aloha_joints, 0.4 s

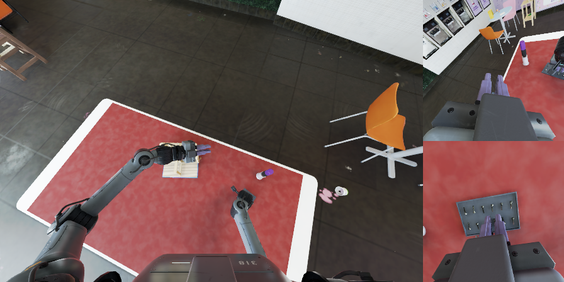R joints -23 -9 -8 78 43 -58 97, 175 -211 40, -14 -17 -98, -79 62 0, 11. L joints 15 39 -42 105 -38 2 -7, 433 19 385, 26 -89 -37, -82 0 -57, 14. Torso joints 702. Base. Head 0 69. Camera 216 0 1049, 36 0 -93, 0 -100 0
[0.255, 0.686, -0.728, 1.833, -0.658, 0.027, -0.115, 0.15, -0.402, -0.165, -0.143, 1.364, 0.743, -1.013, 1.688, 0.11, 0.702, 0.000, 0.000, 0.000, -0.001, 1.200]

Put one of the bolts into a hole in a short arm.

[0.256, 0.686, -0.728, 1.832, -0.659, 0.028, -0.115, 0.26, -0.389, -0.173, -0.110, 1.324, 0.693, -0.988, 1.702, 0.11, 0.702, 0.000, 0.000, 0.000, 0.001, 1.199]
